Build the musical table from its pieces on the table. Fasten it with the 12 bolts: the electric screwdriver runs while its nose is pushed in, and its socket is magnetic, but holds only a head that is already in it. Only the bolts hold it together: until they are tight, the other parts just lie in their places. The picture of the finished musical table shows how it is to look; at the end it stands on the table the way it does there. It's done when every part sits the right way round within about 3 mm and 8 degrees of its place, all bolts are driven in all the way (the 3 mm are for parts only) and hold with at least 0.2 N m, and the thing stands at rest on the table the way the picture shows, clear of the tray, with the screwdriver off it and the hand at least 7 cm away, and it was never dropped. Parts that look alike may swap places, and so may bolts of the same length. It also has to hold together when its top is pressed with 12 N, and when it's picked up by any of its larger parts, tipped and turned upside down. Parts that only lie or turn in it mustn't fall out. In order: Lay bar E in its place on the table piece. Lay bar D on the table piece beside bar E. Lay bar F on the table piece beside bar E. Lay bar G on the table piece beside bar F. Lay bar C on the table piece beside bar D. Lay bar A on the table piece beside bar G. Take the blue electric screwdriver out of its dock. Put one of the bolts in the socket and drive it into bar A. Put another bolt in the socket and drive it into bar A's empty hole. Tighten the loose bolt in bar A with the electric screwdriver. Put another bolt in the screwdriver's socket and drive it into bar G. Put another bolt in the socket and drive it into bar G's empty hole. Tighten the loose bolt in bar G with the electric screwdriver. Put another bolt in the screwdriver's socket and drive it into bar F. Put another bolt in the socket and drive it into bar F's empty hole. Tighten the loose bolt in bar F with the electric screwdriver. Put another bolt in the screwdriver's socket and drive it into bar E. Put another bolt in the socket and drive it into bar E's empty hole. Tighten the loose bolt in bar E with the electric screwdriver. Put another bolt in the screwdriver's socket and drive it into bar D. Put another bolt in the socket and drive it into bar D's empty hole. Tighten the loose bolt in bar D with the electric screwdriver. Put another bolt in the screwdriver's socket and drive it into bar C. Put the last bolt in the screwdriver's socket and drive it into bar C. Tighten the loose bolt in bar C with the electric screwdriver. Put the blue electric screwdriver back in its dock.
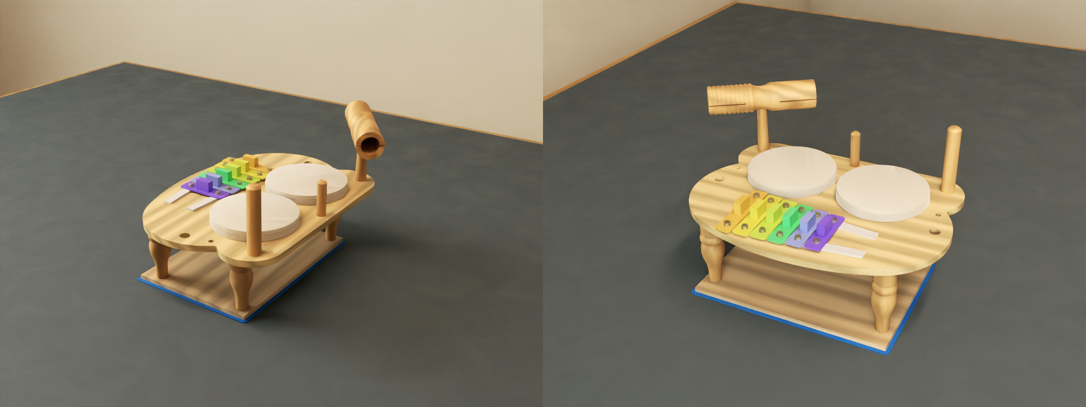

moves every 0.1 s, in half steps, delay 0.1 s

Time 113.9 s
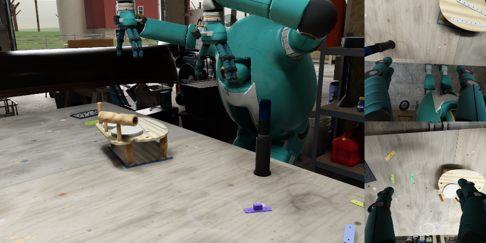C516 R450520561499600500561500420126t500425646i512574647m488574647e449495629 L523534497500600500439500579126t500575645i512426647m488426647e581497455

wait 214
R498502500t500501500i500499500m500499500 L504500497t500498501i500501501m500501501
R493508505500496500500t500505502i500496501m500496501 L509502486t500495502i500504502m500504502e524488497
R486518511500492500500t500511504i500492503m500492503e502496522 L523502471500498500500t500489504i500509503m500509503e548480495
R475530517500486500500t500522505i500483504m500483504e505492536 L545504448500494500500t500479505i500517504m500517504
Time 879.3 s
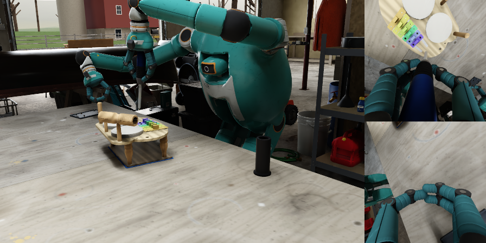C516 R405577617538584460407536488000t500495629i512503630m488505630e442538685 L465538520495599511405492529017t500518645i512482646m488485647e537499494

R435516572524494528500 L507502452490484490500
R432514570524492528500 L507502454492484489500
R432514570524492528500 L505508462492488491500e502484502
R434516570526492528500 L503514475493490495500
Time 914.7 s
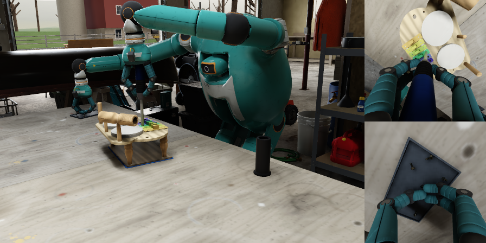C516 R378598643500600501401500515000t500494628i512504629m488505630e441536684 L466547505504600502401504515017t500518645i512482646m488485647e537502494

hold
R502498500
R502494500
R500488500
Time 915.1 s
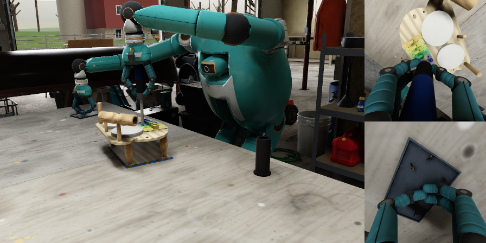C516 R379597643500600501401500515000t500494628i512504629m488504630e441536684 L466547505504600502401504515017t500518645i512482646m488485647e537502494

R500480502
R500474502
R500478500
R500484498
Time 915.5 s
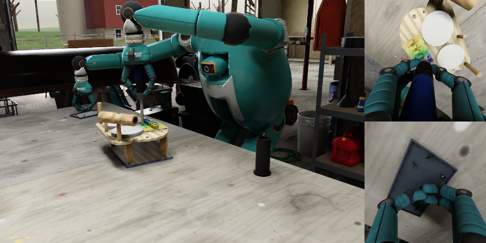C516 R379593643500600501401500515000t500494628i512504629m488504630e440534685 L466547505504600502401504515017t500518645i512482646m488485647e537502494

hold
hold
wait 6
R500498500
hold
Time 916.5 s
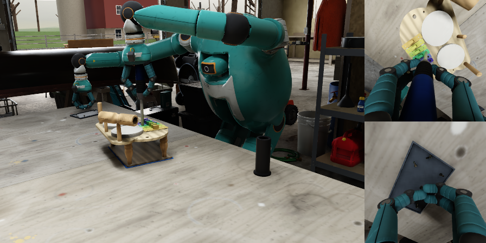C516 R379592643500600501401500515000t500494628i512504629m488504630e440533685 L466547505504600502401504515017t500518645i512482646m488485647e537502494

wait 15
Li500527486
hold
hold
hold
hold
hold
hold
hold
hold
Lt500473486
hold
hold
Lm500515495
hold
hold
Lm500515494
Lt500474486
hold
hold
hold
hold
Ri500499500
hold
hold
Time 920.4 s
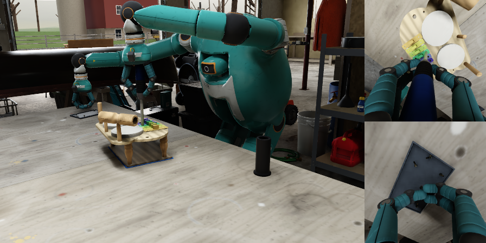C516 R379591643500600501401500515000t500494628i512504630m488504630e440533685 L466547505504600502401504515017t500518645i512482646m488485647e537502494

hold
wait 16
R500494498 L500494500
R502486498 L500486502i500527487
R511480492495500497500 L505476505t500473486
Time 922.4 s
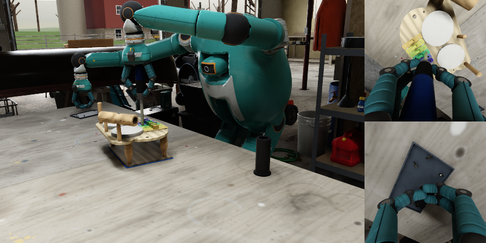C516 R379589643500600500401500515000t500494628i512504630m488504630e440532685 L466546506504600502401504515017t500518645i512482646m488485647e537501494

R523476481490500492500 L514472511e509478496
R531480469487500488500e502508500 L528482519e524474487
R535486462485500487500 L546494526502500498500
R541490461484500483500 L543508522
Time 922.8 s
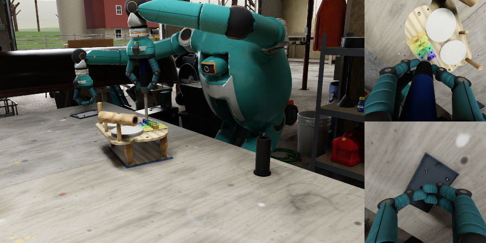C516 R386585635509599490402510514000t500494628i512504630m488504630e441533686 L474543510505600502401505515017t500518645i512482646m488485647e541498491

R543486461482500483500 L527520513
R543490461482500483500 L511520506
R541490459482498483500 L502510502
R539488460482500483500
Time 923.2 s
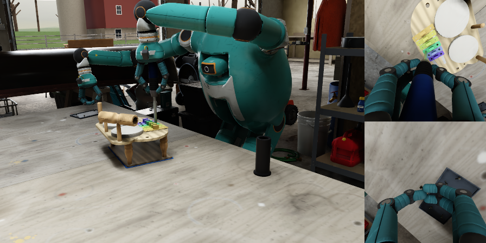C516 R395583627520596479403523512000t500494628i512504630m488504630e441535686 L476546511505600502401504515017t500518645i512482646m488485647e544499489

R539488460482500483500 L500500498
R541488459482500483500 L502500498
R541486461483500485500 L504500499
R543486461483500485500e509524496
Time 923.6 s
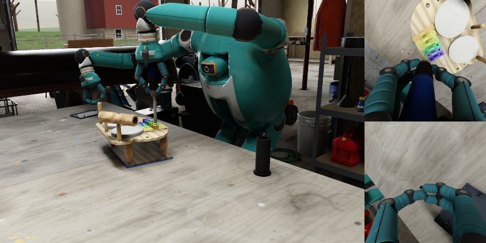C516 R405580617532588465407537508000t500494628i512504630m488504630e442539685 L476546511505600503401505515017t500518645i512482646m488485647e544499489

R543486461482500483500
R542488457482498483500 L498500502
R544488455482498483500 L496498503
R544486457482500483500 L496498501
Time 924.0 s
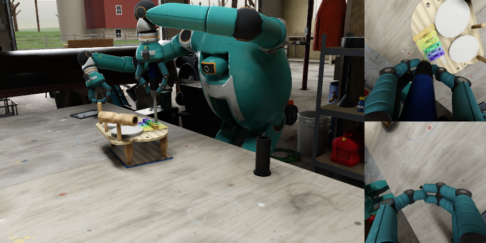C516 R415576607543578454413549501000t500494628i512504630m488504630e444544683 L476546511505600503401505515017t500518645i512482646m488485647e544499489

R541488461482500483500 L498498498
R539486462481500485500 L500498498
R539484460481500485500 L502500498
R539486460482500483500
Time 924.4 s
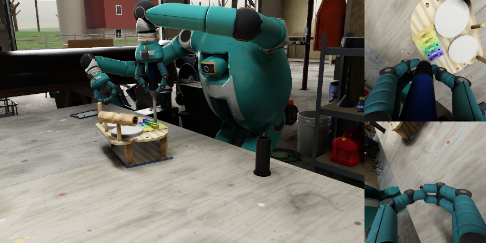C516 R424573598551566444419558494000t500494628i512504630m488504630e446550682 L476546511505600503401505515017t500518645i512482646m488485647e544499489

R540488457482500483500 L502502500
R540486457482500483500 L500506500
R540484457483500485500 L500512500
R540486455483500485500 L500514500
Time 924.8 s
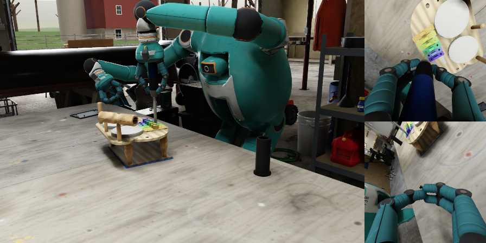C516 R432570590557553438425565487000t500494628i512504630m488504630e449556678 L476547511505600503401504515017t500518645i512482646m488485647e544499489

R542488453482500483500
R540490453482500483500e519540474 L500510500
R538490456483500485500
R535492462485500487500
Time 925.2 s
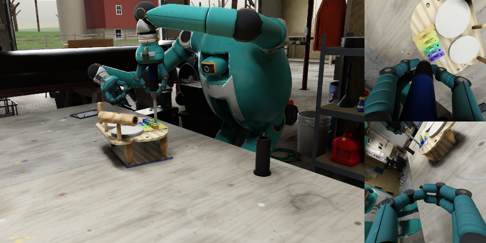C516 R441567579563537432433571478000t500494628i512504630m488504630e452564673 L476548510505600502401505514017t500518645i512482646m488485647e544500489

R530494468488500490500 L500506502
R523502473493500493500
R518504478 L500508500
R517506482
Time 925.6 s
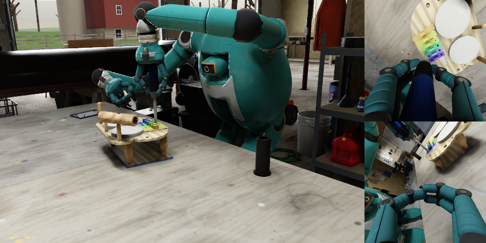C516 R447567573565530430437573474000t500494628i512504630m488504630e455567670 L476548511505600502401505515017t500518645i512482646m488485647e544500489

R513506485 L500508502
R510506490
R507504493 L502508502
R505502495
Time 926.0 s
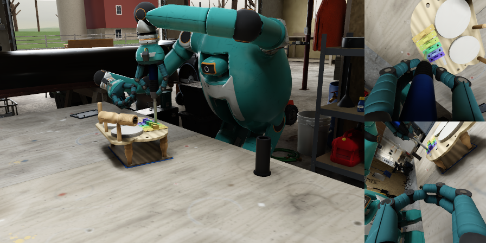C516 R449568571565530430437573474000t500494628i512504630m488504630e456568669 L476548511505600502401504514017t500518645i512482646m488485647e544500489

R502500498 L500508500
Lt500474487
hold
hold
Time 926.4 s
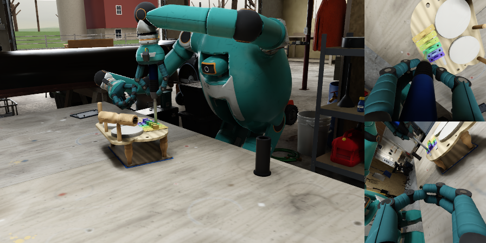C516 R449568570565530430437573474000t500494628i512504630m488504630e456569669 L476548511505600502401504514017t500518645i512482646m488485647e544500489

L498508500
hold
L500508502
L500506502
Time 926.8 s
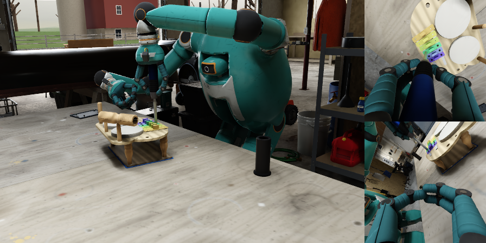C516 R449568570564530430437573474000t500494628i512504630m488504630e456569669 L476548511505600502401505515017t500518645i512482646m488485647e544500489

L500502500
L500498500
L500498502
hold
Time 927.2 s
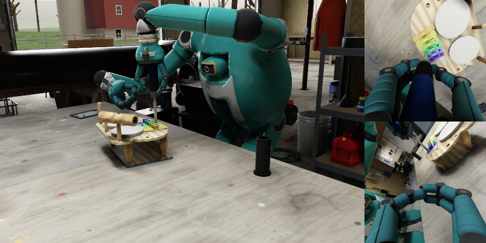C516 R449568570564530430437573474000t500494628i512504630m488504630e456569669 L476547511505600502401505515017t500518645i512482646m488485647e544500489

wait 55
Lm500516493
hold
hold
hold
hold
hold
hold
hold
hold
hold
hold
hold
hold
hold
hold
hold
hold
hold
hold
hold
hold
hold
hold
hold
hold
L500498500
L500490500
L500480500502500502500
L499462506505500505500
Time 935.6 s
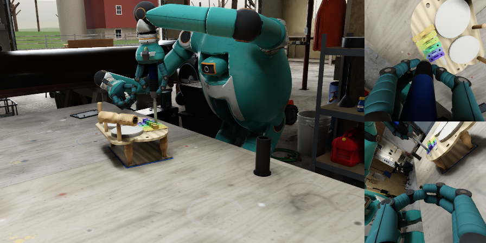C516 R449568570564530430437573474000t500494628i512504630m488504630e456569669 L476546511505600503401504515017t500518645i512482646m488485647e544499489

L496454513507500507500i500526487
L488464533510500510500
L481480551514498511500
L476490564515500513500
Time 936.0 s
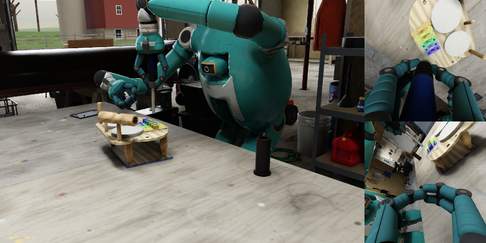C516 R449568570564530430437573474000t500494628i512504630m488504630e456569669 L474539516499600509401497515017t500518645i512482646m488485647e544497489

L473492571515500513500e485502509
L472492575515500513500
L474492573515500513500
L474496576515500513500
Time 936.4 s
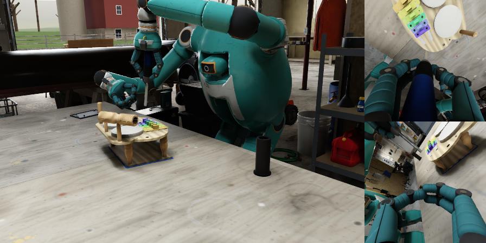C516 R449568570565530430437573474000t500494628i512504630m488504630e456568669 L468537532489597520402486514017t500518645i512482646m488485647e541499491

L472494577515500513500
L474496576515500513500
L476496572515500513500
L476498566513500512500
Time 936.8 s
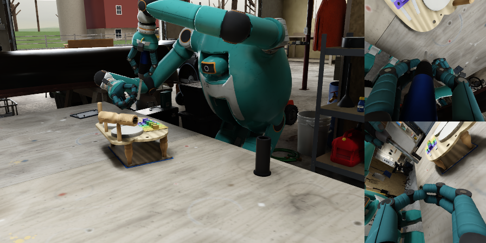C516 R449568570565530430437573474000t500494628i512504630m488504630e456568669 L462536551478592532404474511017t500518645i512482646m488485647e536502494

L475502558510500510500
L481506540508500509500
L490508520
L495506507
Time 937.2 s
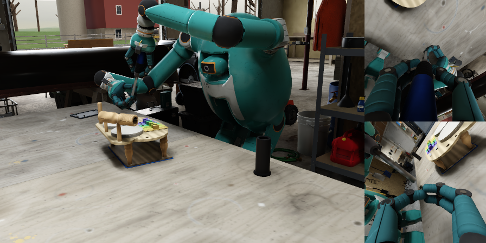C516 R449568570565530430437573474000t500494628i512504630m488504630e456568669 L458537560473589537406468509017t500518645i512482646m488485647e532504497

hold
L498500498
hold
hold
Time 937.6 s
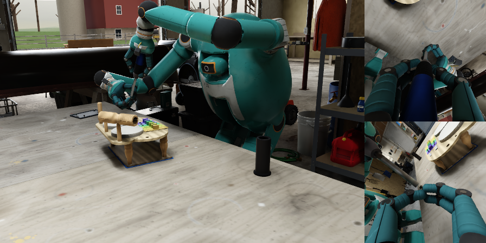C516 R449568570564530430437573474000t500494628i512504630m488504630e456568669 L457538560473589537406468509017t500518645i512482646m488485647e532505497

hold
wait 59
L500500502502494498500
L498502502507480493500
L498504502510470488500
